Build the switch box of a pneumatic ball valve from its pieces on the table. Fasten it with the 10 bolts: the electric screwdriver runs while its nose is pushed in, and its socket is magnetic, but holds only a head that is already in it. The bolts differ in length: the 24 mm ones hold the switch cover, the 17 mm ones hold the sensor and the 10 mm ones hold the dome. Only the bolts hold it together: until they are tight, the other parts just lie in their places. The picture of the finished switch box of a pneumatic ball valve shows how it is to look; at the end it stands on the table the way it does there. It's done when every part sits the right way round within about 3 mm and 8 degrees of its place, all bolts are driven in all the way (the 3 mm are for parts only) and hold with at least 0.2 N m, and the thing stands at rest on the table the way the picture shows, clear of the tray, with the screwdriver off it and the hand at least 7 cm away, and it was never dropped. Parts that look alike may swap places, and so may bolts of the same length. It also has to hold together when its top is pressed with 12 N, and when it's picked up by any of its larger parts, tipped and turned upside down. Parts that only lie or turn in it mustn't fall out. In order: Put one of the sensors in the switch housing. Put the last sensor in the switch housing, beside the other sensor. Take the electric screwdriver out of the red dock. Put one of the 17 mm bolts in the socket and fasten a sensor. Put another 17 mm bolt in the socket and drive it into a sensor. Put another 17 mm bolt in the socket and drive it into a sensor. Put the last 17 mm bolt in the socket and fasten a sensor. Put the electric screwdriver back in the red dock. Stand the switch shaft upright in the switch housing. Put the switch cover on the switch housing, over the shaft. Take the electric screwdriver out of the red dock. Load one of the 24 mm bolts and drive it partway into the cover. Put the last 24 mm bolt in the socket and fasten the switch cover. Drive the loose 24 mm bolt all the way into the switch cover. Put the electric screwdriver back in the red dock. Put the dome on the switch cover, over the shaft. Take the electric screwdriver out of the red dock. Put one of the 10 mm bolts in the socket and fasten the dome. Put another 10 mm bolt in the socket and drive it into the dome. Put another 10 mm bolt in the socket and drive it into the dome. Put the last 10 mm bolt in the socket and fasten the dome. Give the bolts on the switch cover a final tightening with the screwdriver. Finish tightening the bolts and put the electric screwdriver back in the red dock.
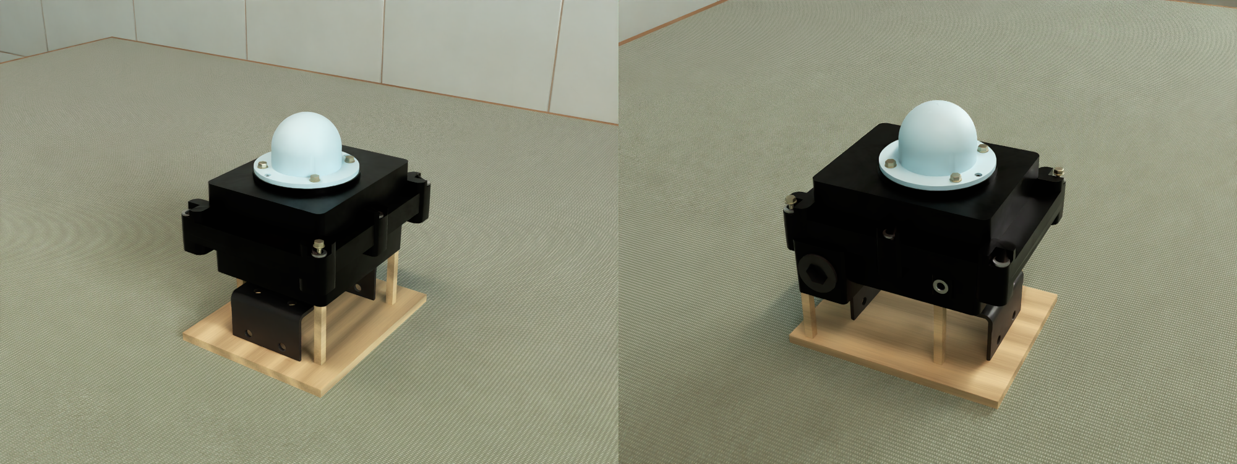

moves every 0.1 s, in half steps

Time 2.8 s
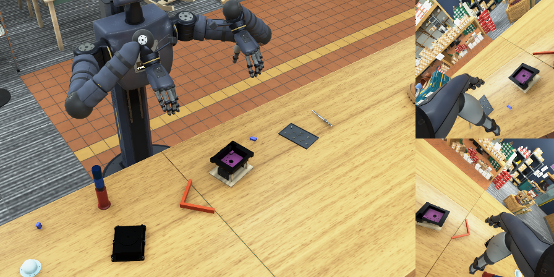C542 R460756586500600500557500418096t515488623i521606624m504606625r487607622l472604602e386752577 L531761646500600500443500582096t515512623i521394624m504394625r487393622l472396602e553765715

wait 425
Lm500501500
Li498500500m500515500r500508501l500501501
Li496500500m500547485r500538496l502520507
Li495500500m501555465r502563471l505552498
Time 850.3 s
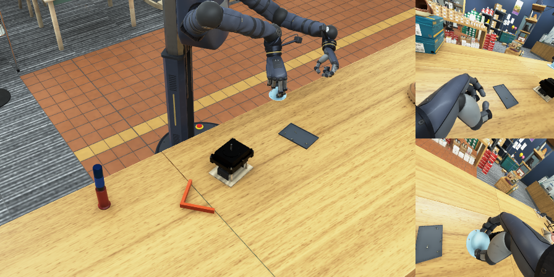C542 R562782634500600501513501401038t515516625i523569625m506569625r489543556l478542551e498697629 L619808695437561452439500580004t518467607i518439608m506457574r490460566l479461560e587793805

B504499415
B504499415
B505499416
R501500502 L499500503 B505499418
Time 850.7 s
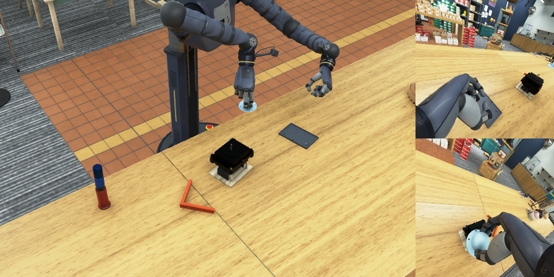C542 R530782618500600501487501401037t515516625i523569625m506569625r489543556l478542551e467697630 L601808662427561470462500592004t518467607i518439608m506457574r490460566l479461560e598793776

R505500502 L504500505 B504500419
R508500503498498501500 L505500506500498500500 B504500421
R508498503 L506498508 B504500424
R511498504500498500500 L507500510500498500500 B504500427
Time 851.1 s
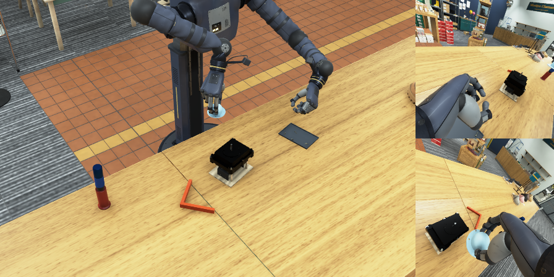C542 R500783611500600500465500406037t515516625i523569625m506569625r489543556l478542551e441696637 L579809638422561487484500599004t518467607i518439608m506457574r490460566l479461560e602793749

R512498503500498500500 L509500509500496500500 B504500430
R512500501500496500500 L511498508 B503500434
R513500500 L513498509500498500500 B503500438
R516498501500496500500 L514500511500496500500 B503500441
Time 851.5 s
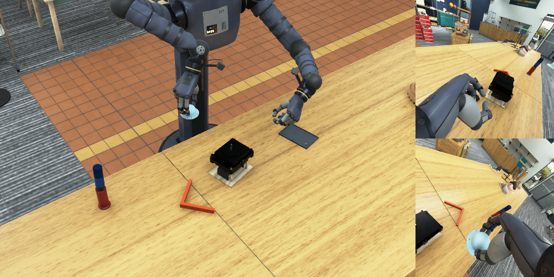C542 R476783610500600500449500414037t515516625i523569625m506569625r489543556l478542551e422696647 L558808623421561501501500600004t518467607i518439608m506457574r490460566l479461560e601793727

R518498500 L516500510 B503500445
R520500500500496500500 L517500508498496501500 B503500450
R521500497499496498500 L519500508500496500500 B502500456
R522500496500496500500 L520500510500496500500 B502500461
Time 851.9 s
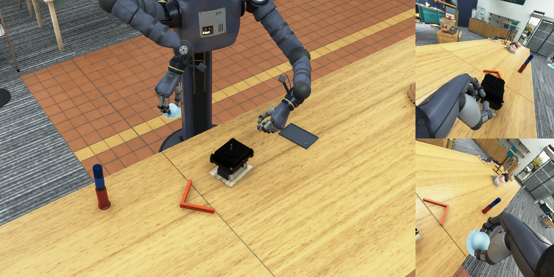C542 R460783611500600500439500421037t515516625i523569625m506569625r489543556l478542551e410695656 L543809614422561510513500599004t518467607i518439608m506457574r490460566l479461560e598794712

R521498497500496500500 L520498510500496500500 B502500465
R522498496500496500500 L522500509500496500500 B502500470
R522500494500496500500 L524500509500494500500 B501500476
R524500495500494500500 L524500509500494500500 B501500482
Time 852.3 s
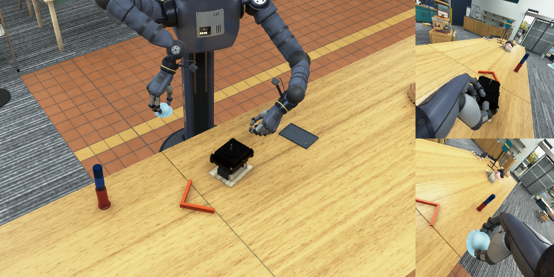C542 R453783612500600500435500424037t515516625i523569625m506569625r489543556l478542551e406694661 L536809611422561514517500599004t518467607i518439608m506457574r490460566l479461560e598794705

R526500494500494500500 L527500510500496500500 B501500488
R526498494500494500500 L525500510500496500500 B500500493
R526500494500496500500 L525500510500494500500e519496517
R521500497500496500500 L521500508
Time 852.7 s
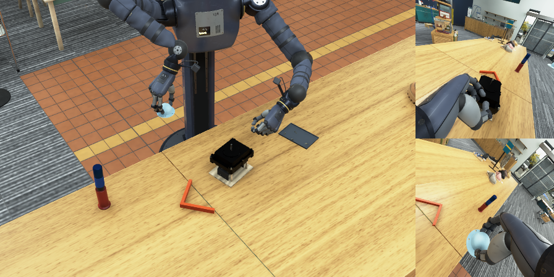C542 R456783612500600500437500423037t515516625i523569625m506569625r489543556l478542551e408694661 L539809612422562512515500599004t518467607i518439608m506457574r490460566l479461560e600794706

R514498498 L516500506501498502500
R509500496499498498500 L509500505501498502500
R504500498
L500498500
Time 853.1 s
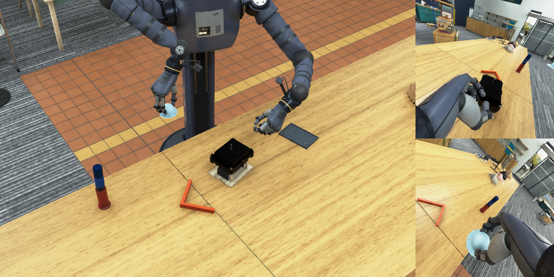C542 R458783611501600500438501422037t515516625i523569625m506569625r489543556l478542551e409694660 L541809613422561511514500599004t518467607i518439608m506457574r490460566l479461560e601794708

hold
R500500500
hold
Rm499494498
hold
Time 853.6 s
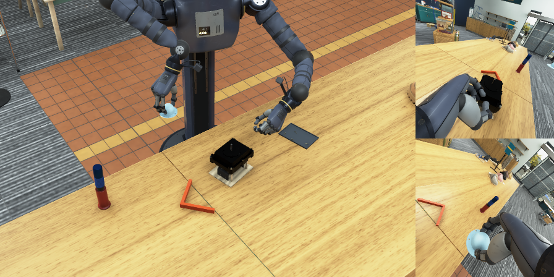C542 R458783611501600500438501422037t515516625i523569625m506569625r489543556l478542551e409694660 L541809613422561511514500599004t518467607i518439608m506457574r490460566l479461560e601794708

hold
hold
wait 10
L500494500
L500478500
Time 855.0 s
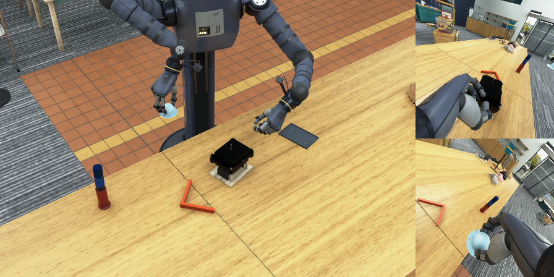C542 R458783611501600500438501422037t515516625i523569625m506569625r489543556l478542551e409694660 L541808613422561512514500599004t518467607i518439608m506457574r490460566l479461560e601794708

L500460500
L500446500
L500444500
L500452500
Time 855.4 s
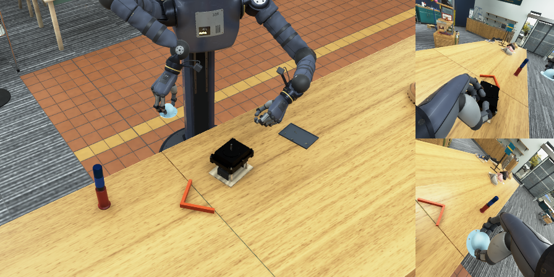C542 R458783611501600500438501422037t515516625i523569625m506569625r489543556l478542551e409694660 L541796613422561511514500599004t518467607i518439608m506457574r490460566l479461560e603790706

L501468502
L501484502
Rt500512498
hold
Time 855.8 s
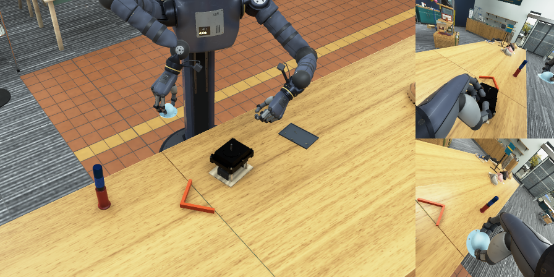C542 R458783611501600500438501422037t515517625i523569625m506569625r489543556l478542551e409694660 L541793613422561511514500599004t518467607i518439608m506457574r490460566l479461560e604789705

hold
hold
R500502500 L500502500
R500514500e500514500 L500514500e502512499
R500530500e500532500 L500532500e502530499
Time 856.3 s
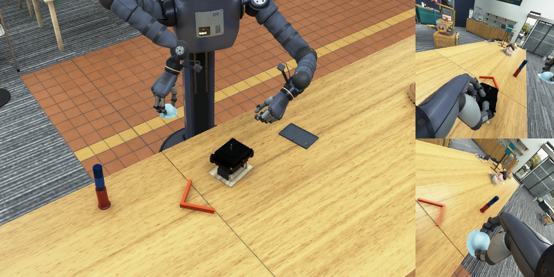C542 R458784611501600500438500422037t515516624i523569625m506569625r489543556l478542551e409695660 L541795613422561511514500599004t518467607i518439608m506457574r490460566l479461560e604789705

R500544500e498546501 L502546499e502546499
R500550500e499552503 L502550499e500552500
R500550500e499552503 L500548500e501552497
R500542500e500544504 L498540501e501544497
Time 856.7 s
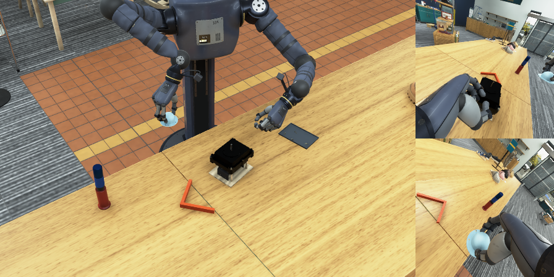C542 R458795611501600500438501422037t515516624i523569625m506569625r489543556l478542551e409705660 L541805613422561511514500599004t518467607i518439608m506457574r490460566l479461560e604800705

R500526500e500530504 L498526501
hold
R501500502
hold
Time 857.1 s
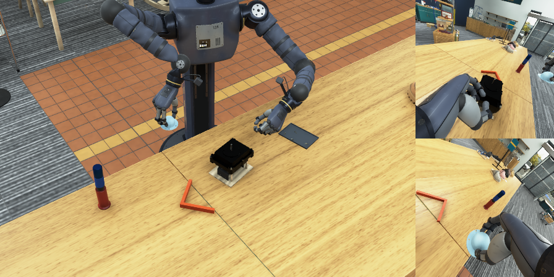C542 R458798611501600500438501422037t515516624i523569625m506569625r489543556l478542551e409709660 L541808613422561511514500599004t518467607i518439608m506457574r490460566l479461560e604804705

hold
hold
hold
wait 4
Rm501495499
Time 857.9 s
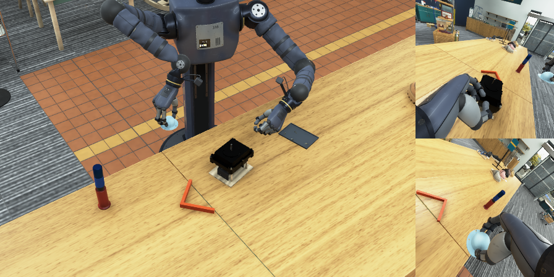C542 R458798611501600500438501422037t515516624i523569625m506569625r489543556l478542551e409709660 L541809613422561511514500599004t518467607i518439608m506457574r490460566l479461560e604804705

hold
hold
Rm500494498
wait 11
Rt501512498
hold
hold
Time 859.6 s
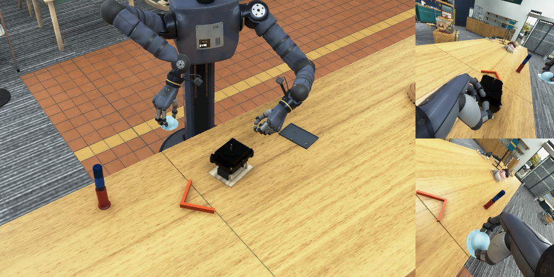C542 R458798611501600500438501422037t515516624i523569625m507569625r489543556l478542551e409709660 L541809613422561511514500599004t518467607i518439608m506457574r490460566l479461560e604804705

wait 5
Rt502512499
hold
hold
Rt500512498
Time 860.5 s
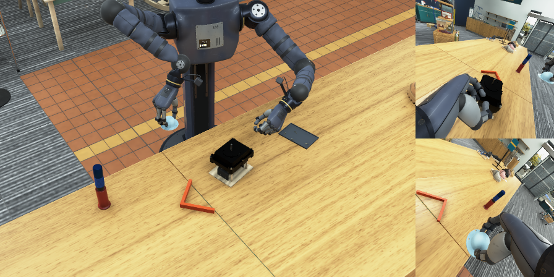C542 R458798611501600500438501422037t516516625i523569625m507569625r489543556l478542551e409709660 L541809613422561511514500599004t518467607i518439608m506457574r490460566l479461560e604804705

hold
hold
hold
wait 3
B500500502
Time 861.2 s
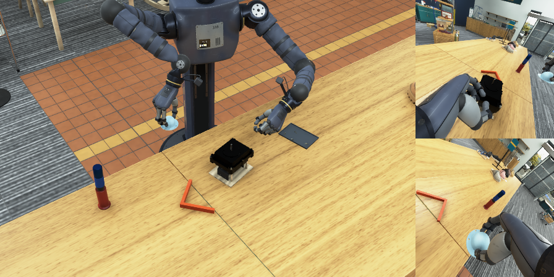C542 R458798611501600500438501422037t515516624i523569625m507569625r489543556l478542551e409709660 L541809613422561511514500599004t518467607i518439608m506457574r490460566l479461560e604804705

R508500498500498500500 L508500503500498500500 B500500512
R526500494500494500500 L527500511500494500500 B500500527
R547498491500492500500e524512480 L547500520500490500500 B500500537
R546498494500492500500e517520479 L544500519500492500500 B500500533
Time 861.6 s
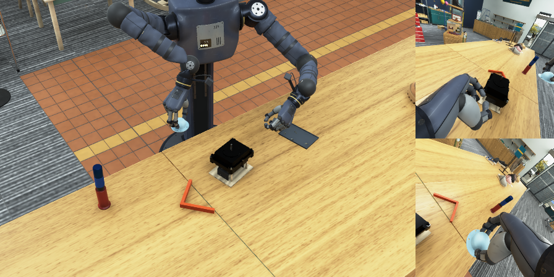C542 R472798608501600500446501416037t515516624i523569625m507569625r489543556l478542551e419710653 L555809619421561503503500600004t518467607i518439608m506457574r490460566l479461560e610804717

R513500500500498500500 L512500506500498500500 B500500517
R468500502500506500500e483494510 L469500486500506500500
R446502503499508498500 L449498476500510500500
R460500504499506498500 L460498481500508500500
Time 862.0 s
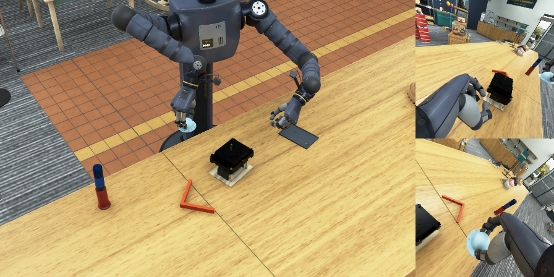C542 R474798608501600500447501415037t515516624i523569625m507569625r489543556l478542551e419711651 L556809619421561502503500600004t518467607i518439608m506457574r490460566l479461560e609804718

R484498503500504500500e494488512 L485500492500504500500
R499498503
hold
hold
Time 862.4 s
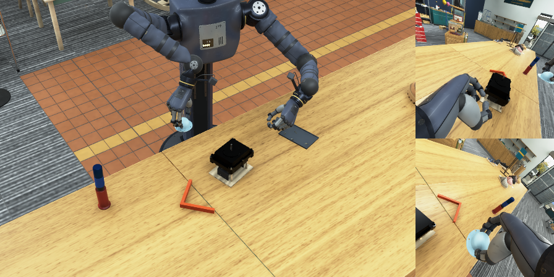C542 R472798609501600500446500416037t515516624i523569625m507569625r489543556l478542551e418709653 L554809618421561504505500600004t518467607i518439608m506457574r490460566l479461560e608804716

hold
hold
hold
hold
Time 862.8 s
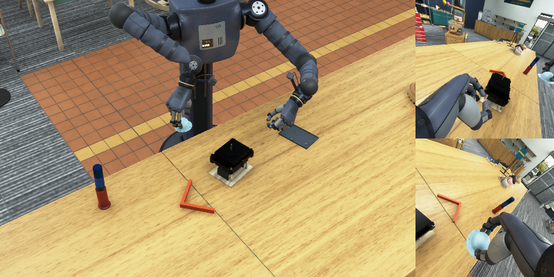C542 R471798609501600500446501416037t515516624i523569625m507569625r489543556l478542551e418709653 L554809618421561504505500600004t518467607i518440608m506457574r490460566l479461560e608804716

hold
hold
hold
hold
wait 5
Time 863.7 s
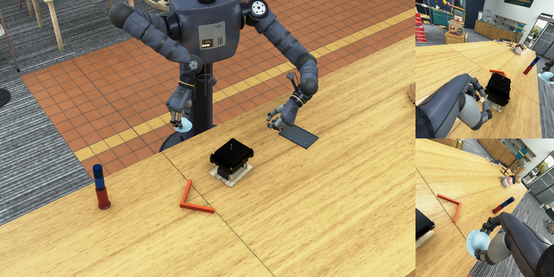C542 R471798609501600500446501416037t515516624i523569625m507569625r489543556l478542551e418709653 L554809618421561504505500600004t518467607i518440608m506457574r490460566l479461560e608804716

hold
hold
R500504500 L500504500
R500516500e500516500 L500516500e500516500
R500532500e498534501 L500532500e500534500
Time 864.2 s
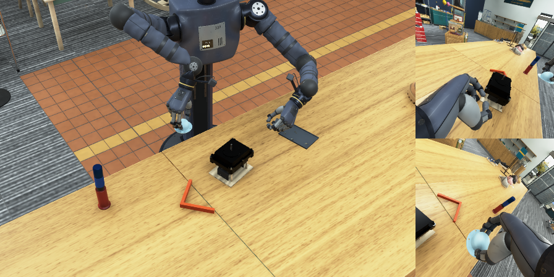C542 R471801609501600500446501416037t515516624i523569625m507569625r489543556l478542551e419710653 L554812618421561504505500600004t518467607i518440608m506457574r490460566l479461560e608805716

R500544500e499548503 L500544500e500548500
R500546500e499548503 L500546500e500548500
R500540500e499542503 L500540500e502542499
R500526500t501512499 L500526500
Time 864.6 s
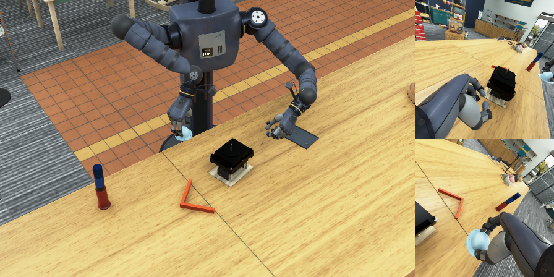C542 R471810609501600500446501416037t515516624i523569625m507569625r489543556l478542551e418720653 L554821618421561504505500600004t518467607i518439608m506457574r490460566l479461560e608815716

hold
hold
R499500503t501512498
hold
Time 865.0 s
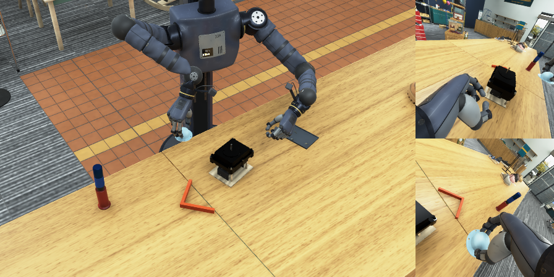C542 R471810609501600500446501416037t516516625i523569625m507569625r489543556l478542551e419721653 L554821618421561504505500600004t518467607i518439608m506457574r490460566l479461560e608816716

hold
hold
R500500500
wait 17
Rm499493498
hold
hold
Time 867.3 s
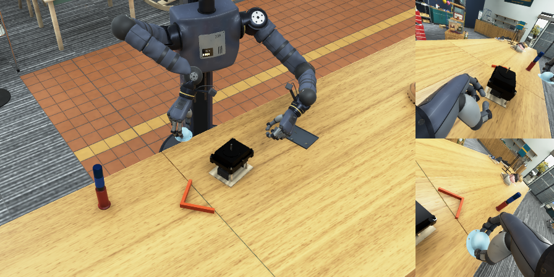C542 R471810609501600500446501416037t516516625i523569625m506569625r489543556l478542551e419721653 L554821618421561504505500600004t518467607i518440608m506457574r490460566l479461560e608816716

Ri500494499m500494498
hold
hold
Rt500512498
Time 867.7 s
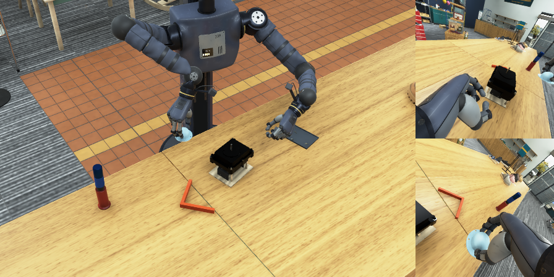C542 R471810609501600500446501416037t516516625i524569625m506569625r489543556l478542551e419721653 L554821618421561504505500600004t518467607i518439608m506457574r490460566l479461560e608816716

hold
hold
hold
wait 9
R500496500 L500496500
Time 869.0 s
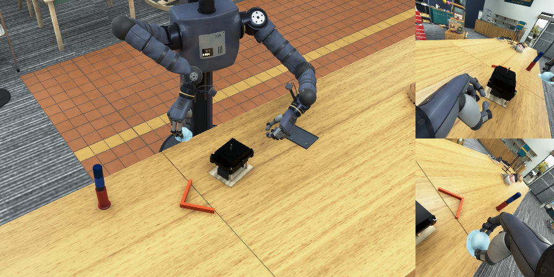C542 R471810609501600500446501416037t515516624i524568625m506569625r489543556l478542551e419721653 L554821618421561504505500600004t518467607i518439608m506457574r490460566l479461560e608816716

R500486500 L500486500
R500472500e498476501 L500470500e502474499
R500458500e501456497 L501456502e501456502
R500446500e501442497 L499446503e499444503
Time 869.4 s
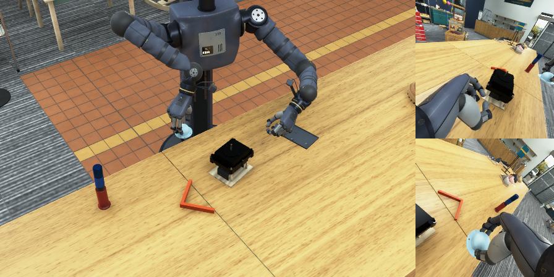C542 R471805609501600500446501416037t515516624i524568625m506569625r489543556l478542551e418716653 L554815618421561504505500600004t518467607i518439608m506457574r490460566l479461560e608811716

R499442503e500438496 L499444503e496440502
R500438500e499434494 L500438500e496434502
R500440500i499494498e499434489 L500440500e493432503
R500444500e500436487 L500444500e489436505
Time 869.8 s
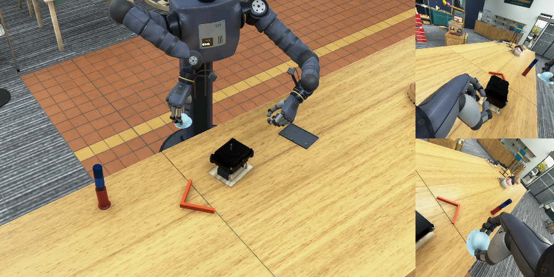C542 R471791609501600500446501416037t515516624i524568625m506569625r489543556l478542551e418704655 L554802618421561504505500600004t518467607i518440608m506457574r490460566l479461560e609799715

R498452501e499442483 L500454500e487444506
R498466501e498454481 L500468500e486456507
R500482500e500470480 L500482500e486472507
L500494500
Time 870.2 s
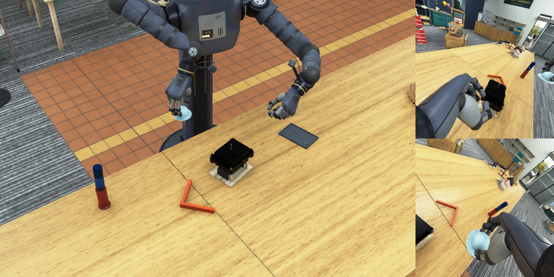C542 R471784609501600500446500416037t515516624i524568625m506568625r489543556l478542551e418695654 L554794618421561504505500600004t518467607i518439608m506457574r490460566l479461560e608790716

hold
hold
hold
hold
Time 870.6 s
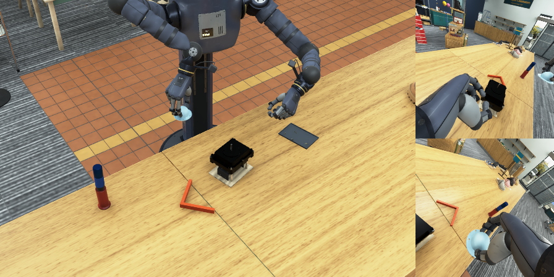C542 R471784609501600500446501416037t515516624i524568625m506568625r489543556l478542551e418695653 L554795618421561504505500600004t518467607i518440608m506457574r490460566l479461560e608790716

hold
hold
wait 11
Rt501513499
hold
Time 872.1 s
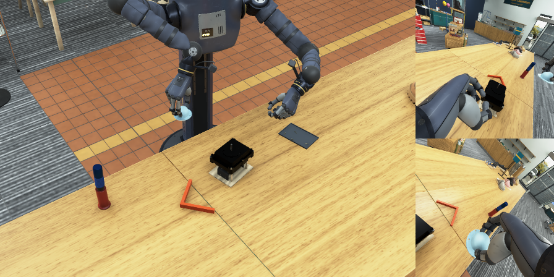C542 R471784609501600500446501416037t515516625i524568625m506568625r489543556l478542551e418695653 L554795618421561504505500600004t518467607i518440608m506457574r490460566l479461560e608790716

hold
Rt501513498
hold
hold
Rt501512498
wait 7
Rt501513498
hold
hold
hold
Rt501512498
hold
hold
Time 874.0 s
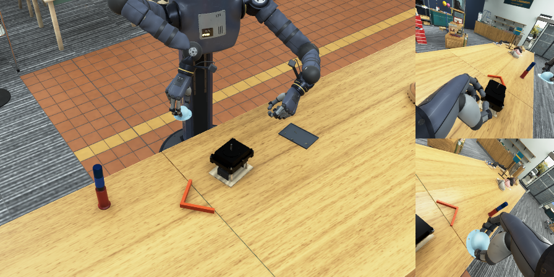C542 R471784609501600500446501416037t515516624i524568625m506568625r489543556l478542551e418695653 L554794618421561504505500600004t518467607i518439608m506457574r490460566l479461560e608790716

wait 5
R496500502 L497500499 B500500495
R484500503500504500500 L485500492500504500500 B500500481
R459500506500508500500 L461500483500508500500 B500500463
R436502510500512500500 L438498476500512500500 B500500447
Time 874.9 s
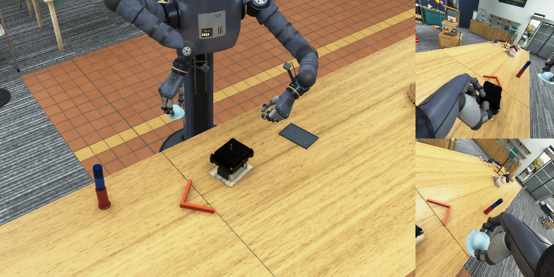C542 R460783611500600500439500421037t516516624i524568625m506568625r489543556l478542551e410695659 L544795613421561510513500599004t518467607i518440608m506457574r490460566l479461560e604790706

R432502515499514498500i498494499 L432498477499512498500 B500500439
R449500518500510500500 L444498484499510498500 B500500437
R476498514500504500500i499494499m501494498 L473500495500506500500 B500500442
R504496503 L505498502500500500500 B500500452
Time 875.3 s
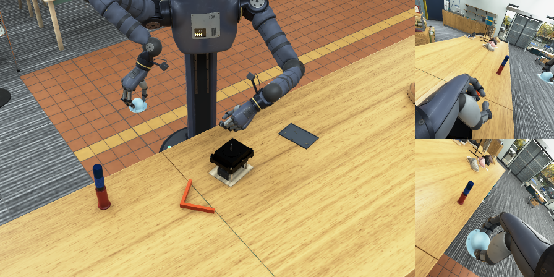C542 R424784623501600500421501439037t516516624i523568625m506568625r489543556l478542551e387697681 L505794604427561531538500592004t518467607i518440608m506457574r490460566l479461560e586790680

R528498489501496502500 L533500504500494500500 B500500467
R548500475501490502500 L555502505500490500500 B501500485
R560500467500488500500 L569500505501486502500 B508500497
R555498472500488500500 L565500507501488502500 B522500501
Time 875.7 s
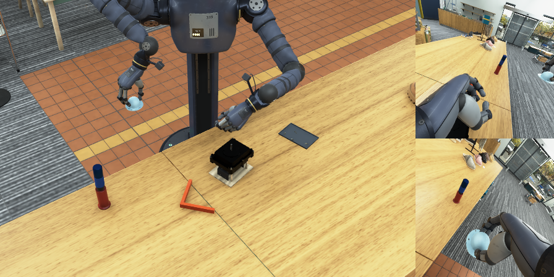C542 R425784623501600499421501439037t516516624i524568625m507568625r489543556l478542551e390695681 L506794604427561530538500593004t518467607i518440608m506457574r490460566l479461560e588790678

R536500478501492502500 L543502502500492500500 B537500501
R516506482 L516508492 B548500500
R503508488502498499500 L502506490 B553500500
R498502496 B551500499
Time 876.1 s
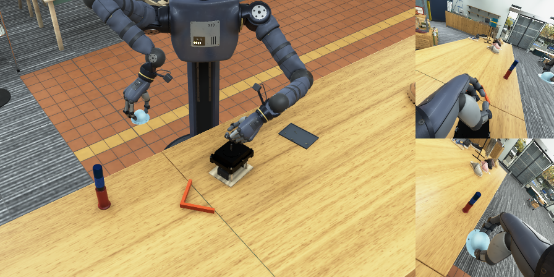C542 R431784600500600500423500436037t516516624i524568625m507568625r489543556l478542551e395695659 L513795584426561527534500594004t518467607i518440608m506457574r490460566l479461560e593790662

B543500499
B531500500
B515500500
R495496509 L494496507 B504500492
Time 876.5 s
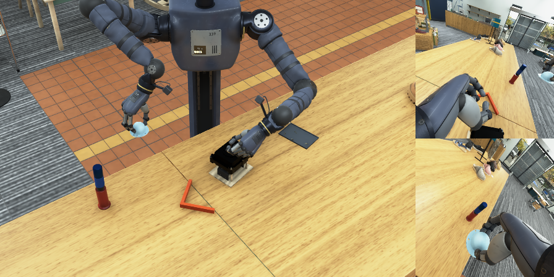C542 R432784586500600501423501436037t516516624i524568625m507568625r489543556l478542551e395695645 L514795570426561528535499594004t518467607i518440608m506457574r490460566l479461560e594790648

R480496518497504499500 L476494505498504501500 B499500475
R456498528497510499500m499494498 L448496498500510500500 B499500457
R439502529499514498500 L429500494500512500500 B500500446
R447504527502512499500 L434502496499512498500 B500500443
